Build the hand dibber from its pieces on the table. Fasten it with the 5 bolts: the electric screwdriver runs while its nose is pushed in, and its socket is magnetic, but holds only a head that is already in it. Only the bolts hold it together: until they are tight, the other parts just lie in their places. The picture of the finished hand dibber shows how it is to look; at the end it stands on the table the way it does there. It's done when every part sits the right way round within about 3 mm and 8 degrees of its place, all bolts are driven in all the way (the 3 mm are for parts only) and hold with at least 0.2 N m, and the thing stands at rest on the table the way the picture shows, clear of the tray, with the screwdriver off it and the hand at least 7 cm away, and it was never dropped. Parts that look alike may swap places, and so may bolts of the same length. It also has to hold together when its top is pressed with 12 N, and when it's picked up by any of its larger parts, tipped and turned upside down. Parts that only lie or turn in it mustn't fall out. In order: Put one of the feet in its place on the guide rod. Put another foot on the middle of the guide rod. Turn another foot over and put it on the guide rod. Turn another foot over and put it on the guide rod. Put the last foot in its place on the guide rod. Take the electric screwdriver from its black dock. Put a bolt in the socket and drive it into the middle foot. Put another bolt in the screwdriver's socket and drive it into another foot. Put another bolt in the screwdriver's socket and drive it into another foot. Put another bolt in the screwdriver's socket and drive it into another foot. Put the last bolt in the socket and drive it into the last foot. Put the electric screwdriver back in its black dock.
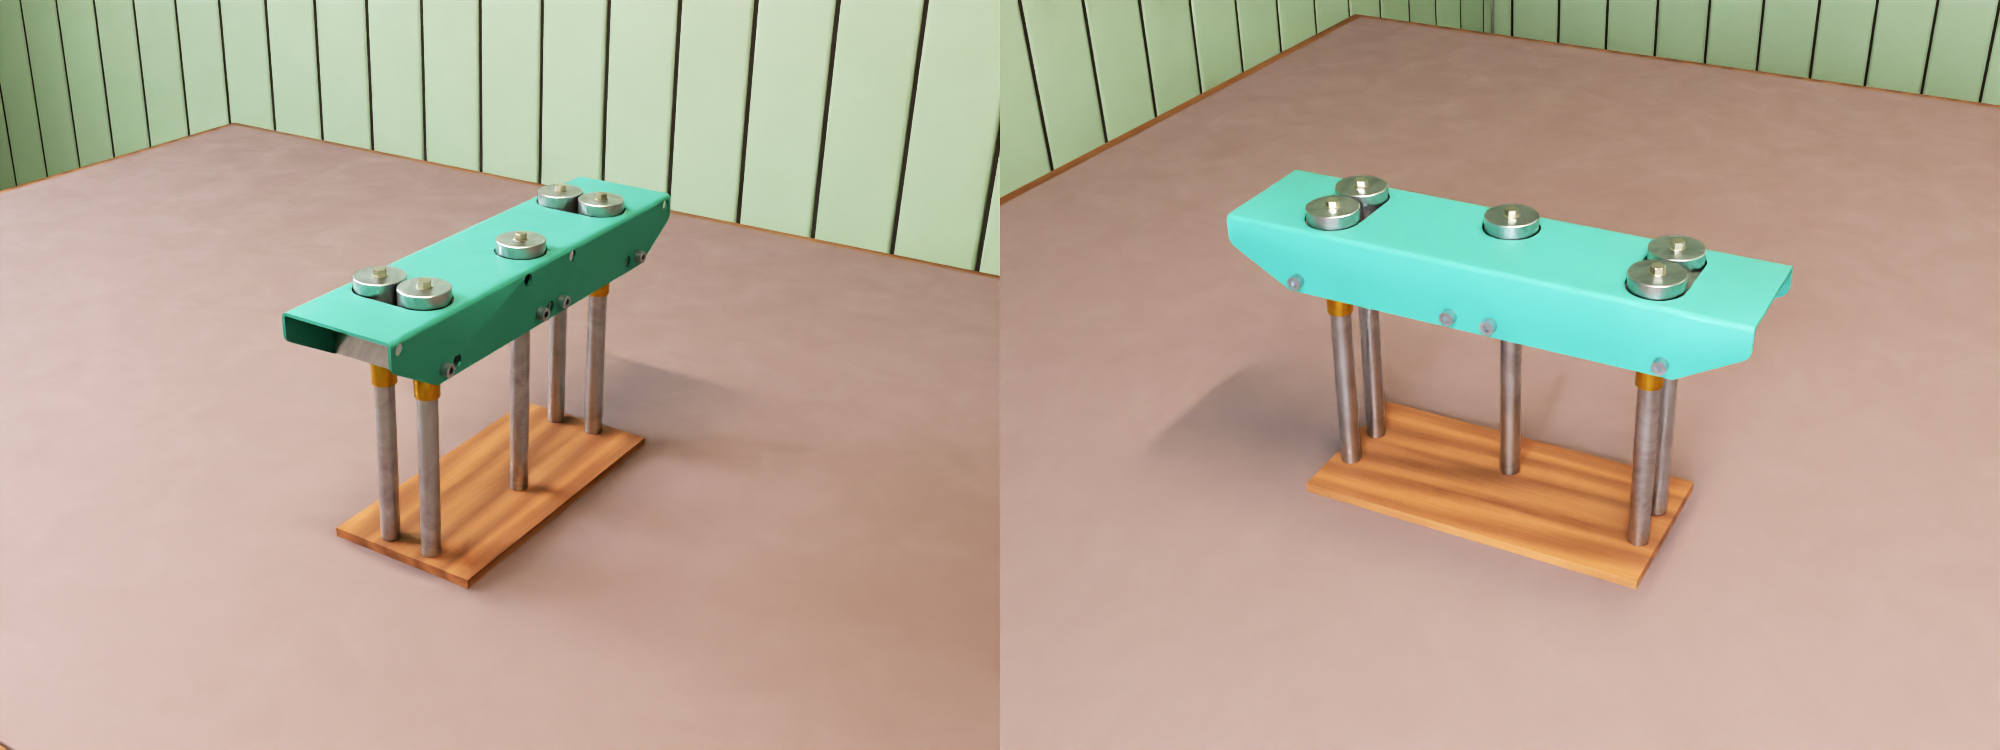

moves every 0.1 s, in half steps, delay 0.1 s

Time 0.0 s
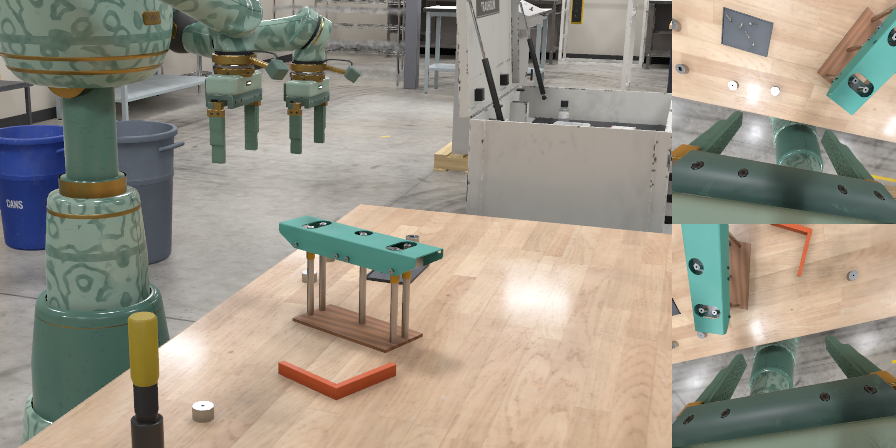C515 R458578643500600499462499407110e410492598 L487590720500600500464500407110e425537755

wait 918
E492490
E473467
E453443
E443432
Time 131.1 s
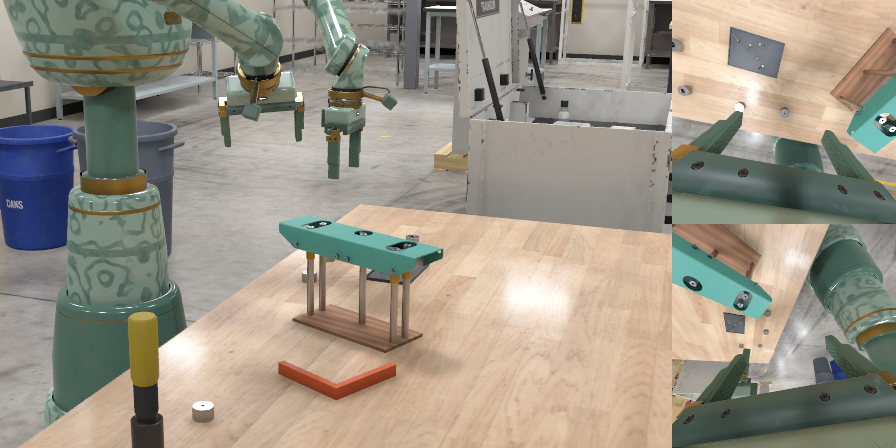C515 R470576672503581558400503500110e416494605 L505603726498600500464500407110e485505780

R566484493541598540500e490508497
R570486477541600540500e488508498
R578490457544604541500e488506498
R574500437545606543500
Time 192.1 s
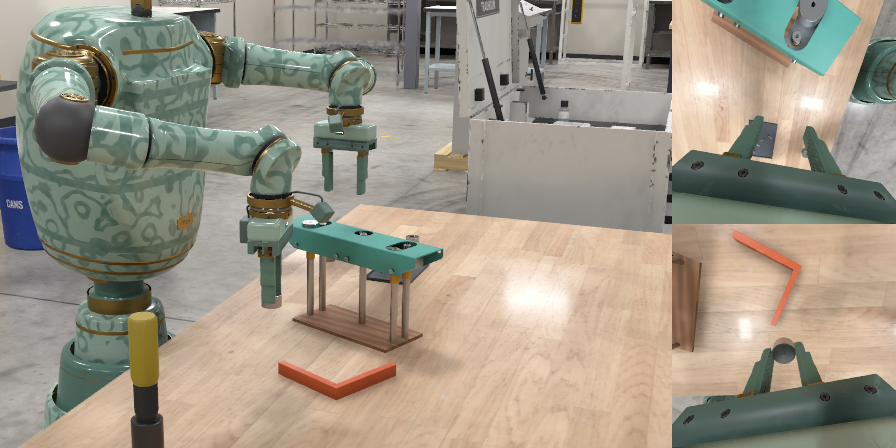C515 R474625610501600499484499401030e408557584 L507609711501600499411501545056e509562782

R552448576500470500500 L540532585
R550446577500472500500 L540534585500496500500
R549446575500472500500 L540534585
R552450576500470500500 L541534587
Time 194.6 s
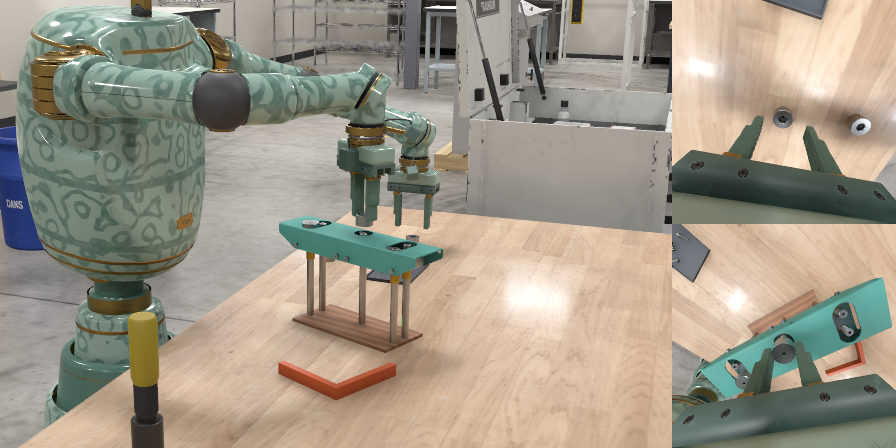C515 R511609664501600500551500414030e455553619 L548650795500600500407500537056e486574825

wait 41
R498500501
R498504501
R497506499
R497506499
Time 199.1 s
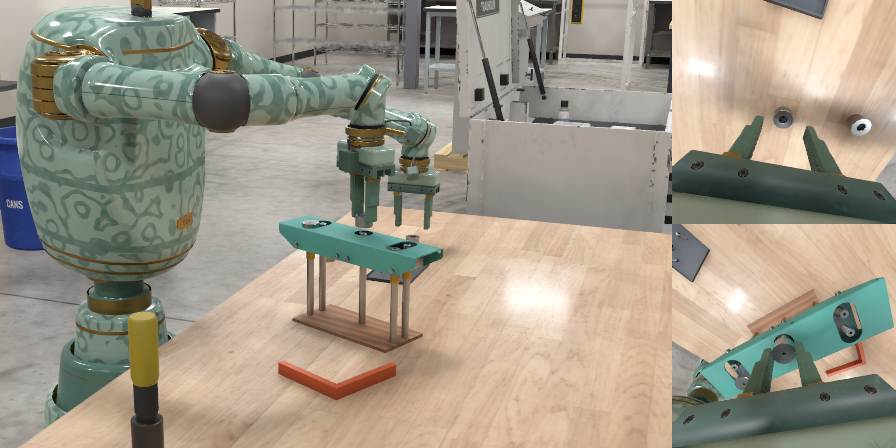C515 R511610664501600500551500414030e455553619 L548650795500600500407500537056e486574825

R498506501
R498508501
R498508501
R497506499
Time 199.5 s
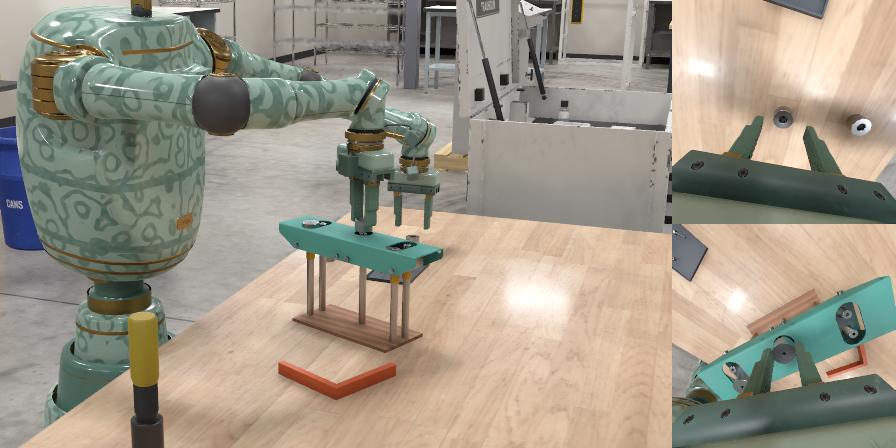C515 R511612664501600500551500414030e455554619 L548650795500600500407500537056e486574825

R497502499
R498502501
hold
R500500500
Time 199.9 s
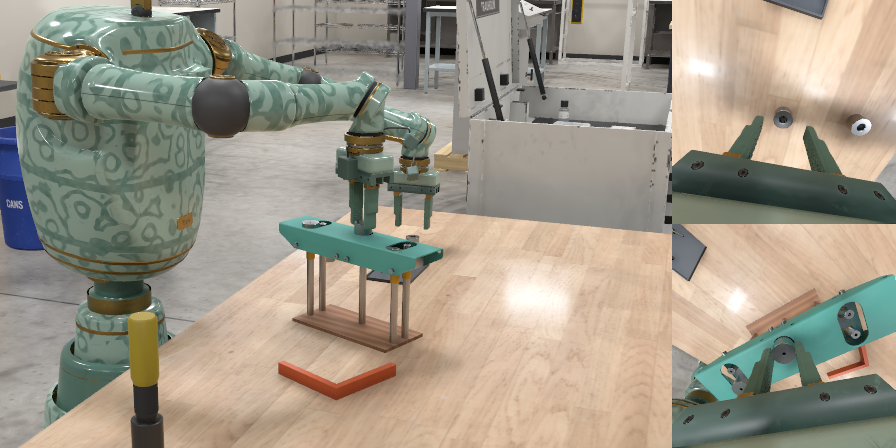C515 R510613664501600500551500414030e455555619 L548650795500600500407500537056e486574825

hold
R500500500
R498502501
R498502501
R498504501
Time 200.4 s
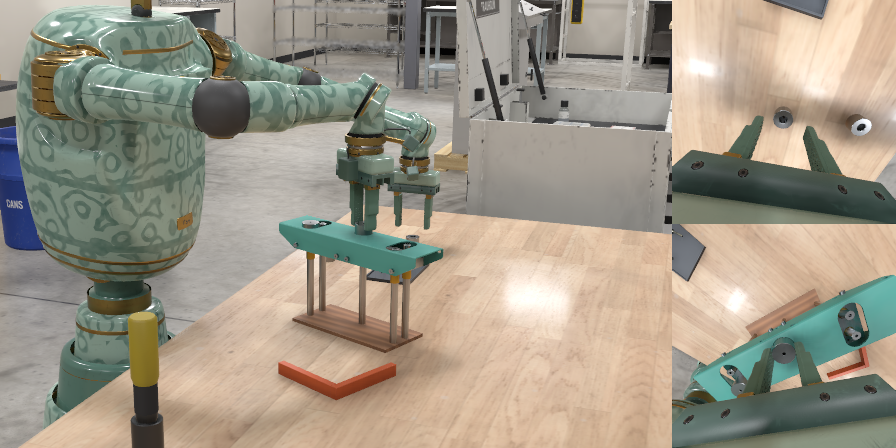C515 R511614664501600500551499414030e455555619 L548650795500600500407500537056e486574825

R498506501
R498508501
R500508500
R499506498
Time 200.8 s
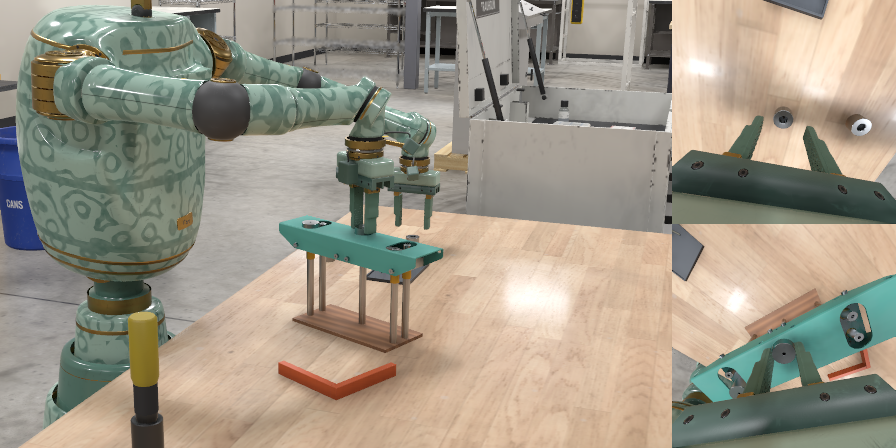C515 R511615664501600500551500414030e455556619 L548650795500600500407500537056e486574825

hold
hold
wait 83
L498498501500500500490
L500500500
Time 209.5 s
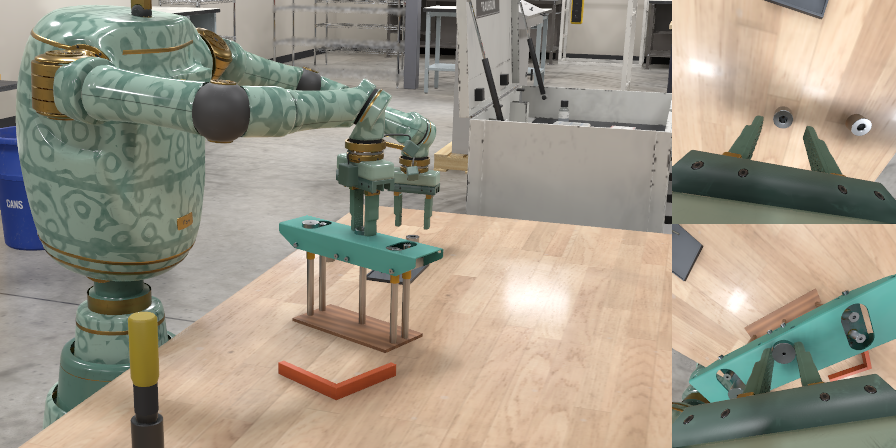C515 R511616664501600500551500414030e455557619 L548650795500600500407500537056e486574825

L500506500
L501514497
L502522499
L500526500
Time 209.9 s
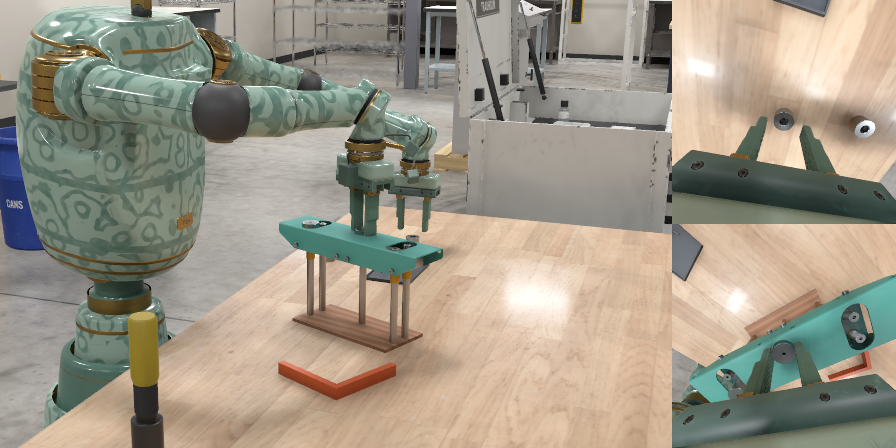C515 R511616664501600500551500414030e455557619 L549652795500600500407500537046e486575824

L500524500
L499516498
L498510501
L498504501
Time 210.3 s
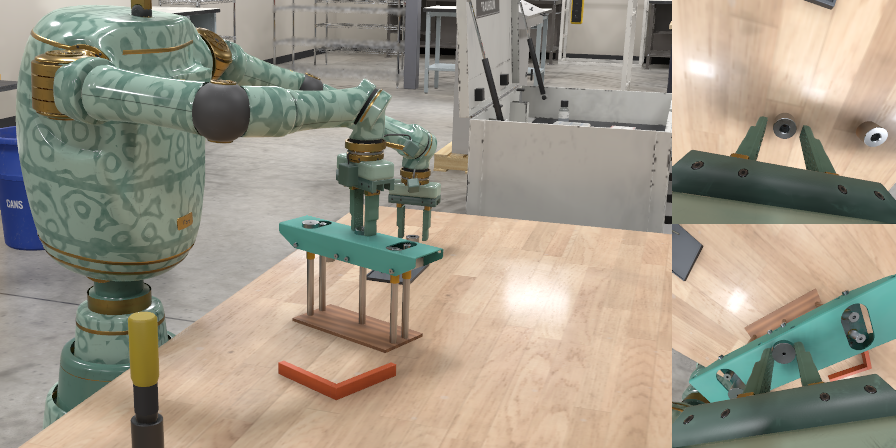C515 R511616664501600500551500414030e455557619 L549657795500600500407500537046e486577822

hold
L499498498500500500460
L499498498500500500460
L498498501500500500468
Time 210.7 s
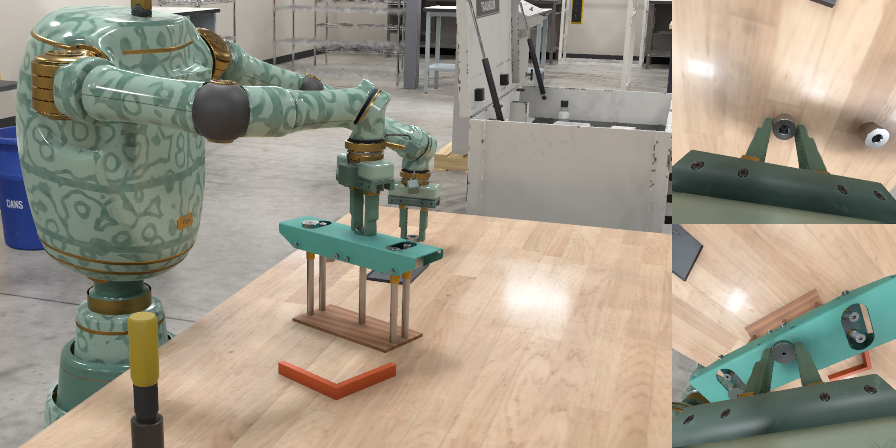C515 R511616664501600500551500414030e455557619 L549657795500600500407500537030e486577822

hold
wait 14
R498500501500500500514
R498500501500500500508 L499496498
L499492498
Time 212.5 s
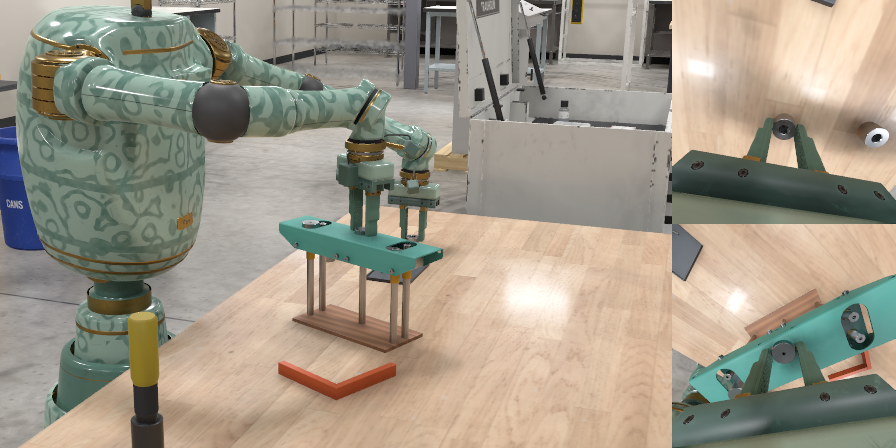C515 R511616664501600500551500414045e455557619 L549657795500600500407500537030e486577822

R498496501 L499478496498498501500
R498492501500500500508 L496464491496496501500
R498480501504502499500 L490452474491490504500
R499470503511508496500 L484448453483482507500
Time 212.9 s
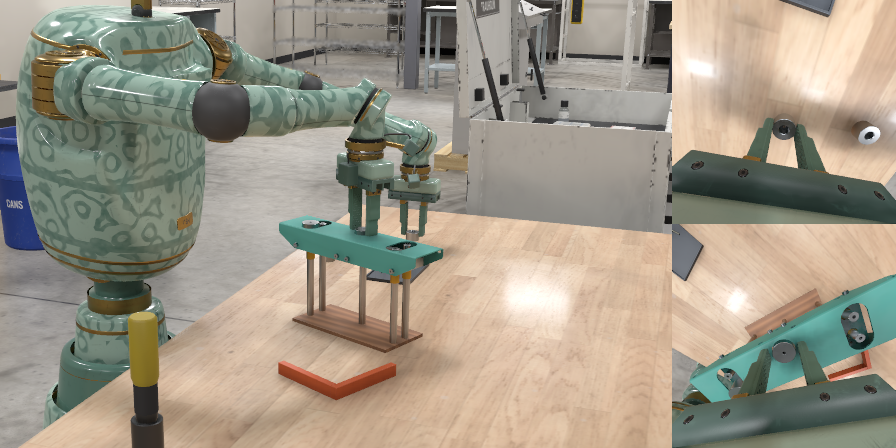C515 R511615664501600500551500414040e455556619 L548653794499600499406500535030e486576823

R497460503527518492500 L477446430477474513500
R495454504544526487500 L471448410471468518500
R495454504559532485500 L468446401469466521500
R493454505568538488500 L465446400468466523500
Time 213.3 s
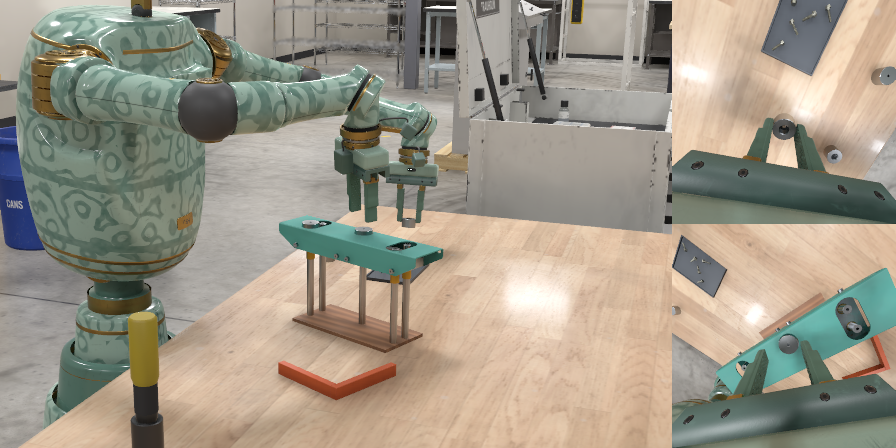C515 R510607665508598519540514410046e449556611 L544642780493598482402496518030e486573825

R493452503576538492500 L467446399469466525500
R494452502578534495500 L469444400470466527500
R494450500580532501500 L469442398471468531500
R490448502581528505500 L467440399472468533500
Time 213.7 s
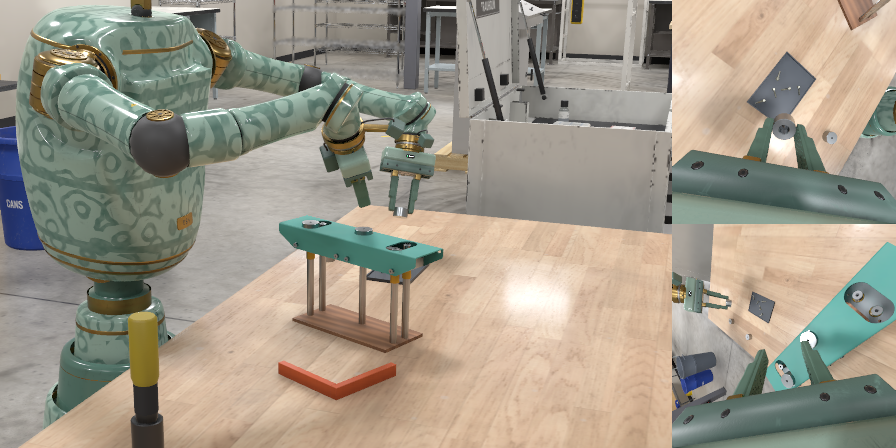C515 R509597666525575562519559421046e434567598 L536631759484590459402480495030e488572823

R487446501582522506500 L468442403473470534500
R488444498583516508500 L470444402472472537500
R494450500575510509500 L473444403473474536500
R498460507562506510500e480578531 L472442406474474538500
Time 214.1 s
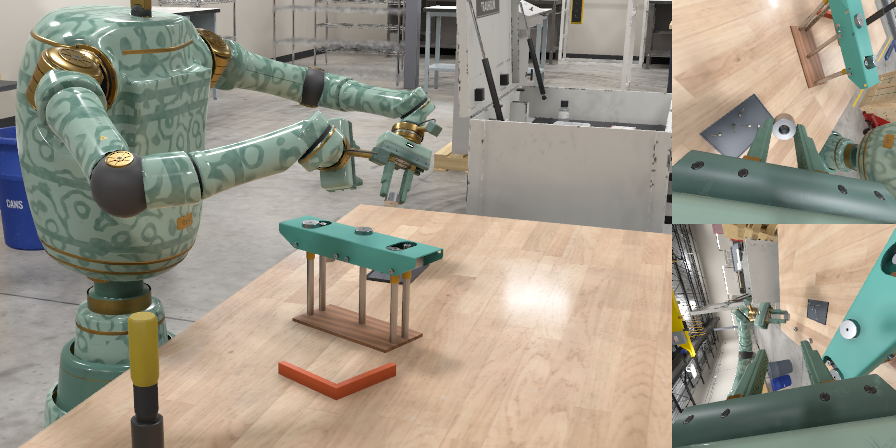C515 R507585666535530589504594466046e421581594 L529619737475574437414454480030e490574819

R501472519543504507500e495572541 L469440405475476540500
R505486524522502502500e504550537 L470440407476480542500
R505494519511500500500 L470438407476482544500
R503500512e507518517 L470438407476482544500
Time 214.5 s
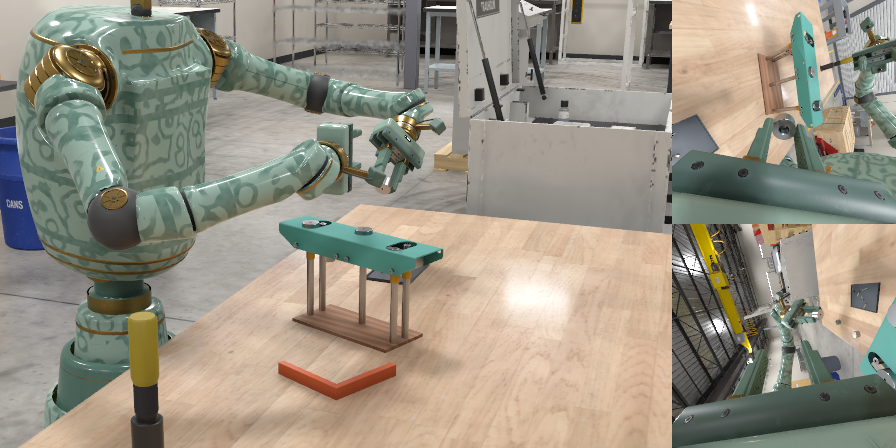C515 R507579669538502593499600498046e419594601 L523606716468553421435428477030e494576814

L470440407477484546500
R499498503 L469442411477488546500
L469442411477490546500e503552443
R500500500 L473444414479492545500e498562434
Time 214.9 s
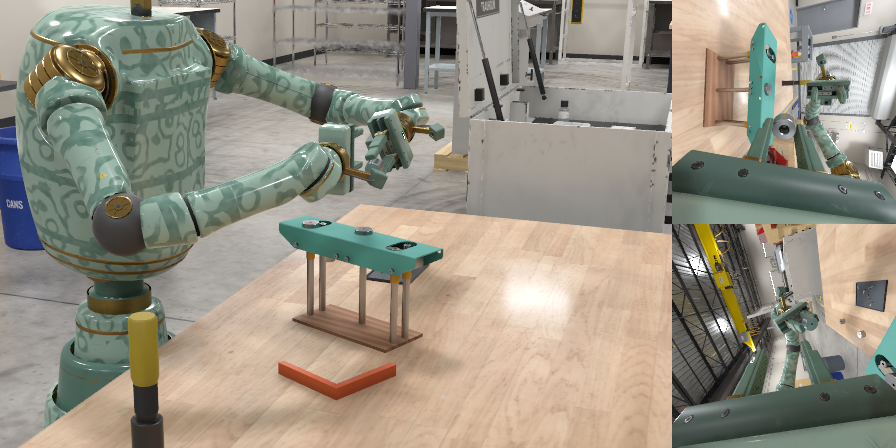C515 R508579670537501593499600500046e420596603 L516593696464528411466407485030e497581805

L474448422482494541500e497554437
L478456440485496534500e494542446
L485470463489498521500
L493484481493500509500e494518479
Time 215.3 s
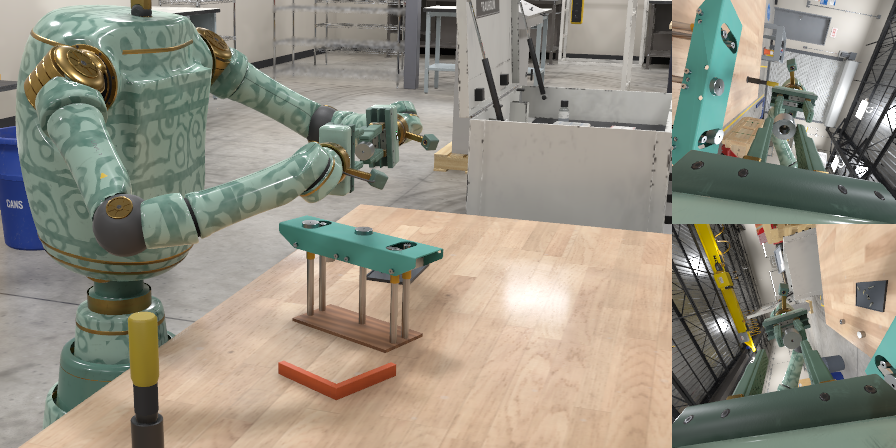C515 R508579670537500593499600500046e420596603 L511582679463505407495400496030e496593792

L497494493497500503500
hold
hold
hold
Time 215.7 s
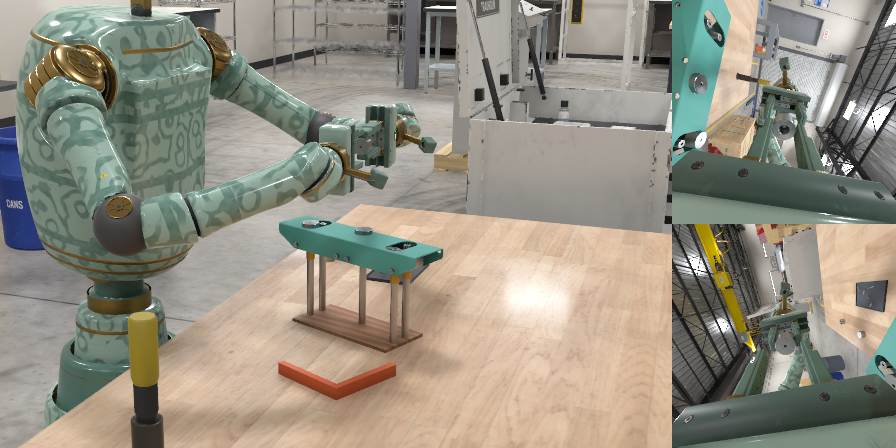C515 R508579670537501593499600500046e420596603 L510580677463501407500400499030e496595789

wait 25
R499498503
R500498506
R503500514
R504502520
R504502522
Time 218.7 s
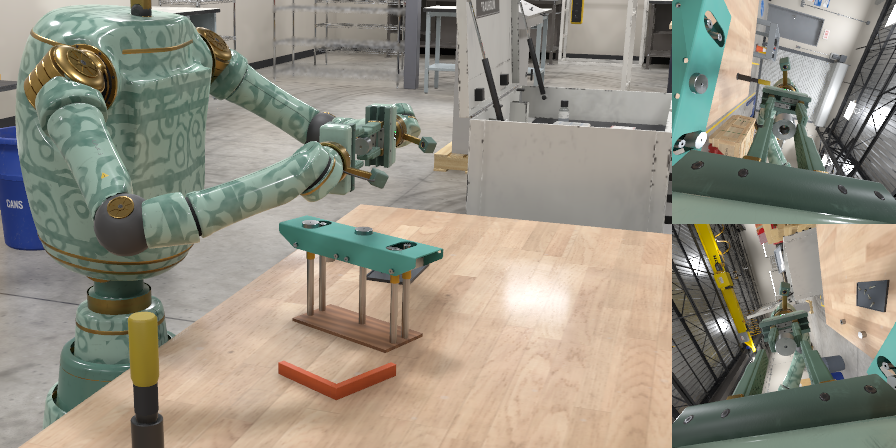C515 R508579671537500593499600500046e421596604 L510580677463501407500400499030e496595789

R505500519
R504498511
R502498506
hold
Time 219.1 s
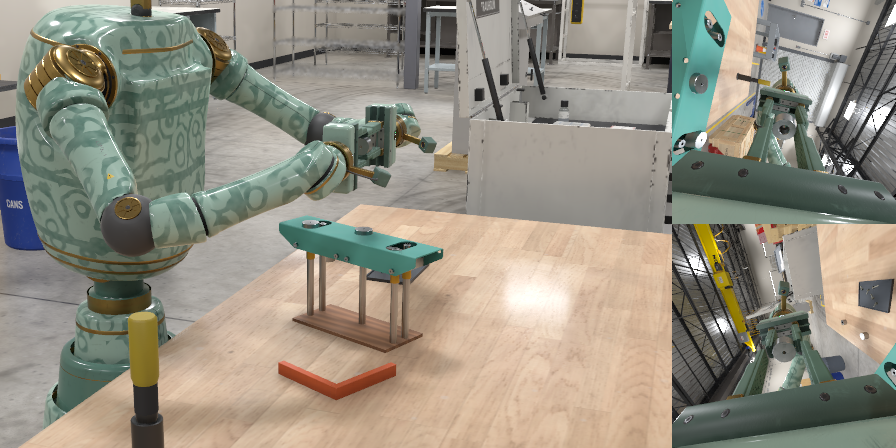C515 R510580675537501593499600500046e423597605 L510580677463501407500400499030e496595789

hold
R498500501500500500460
R498500501500500500460
R498498501500500500460
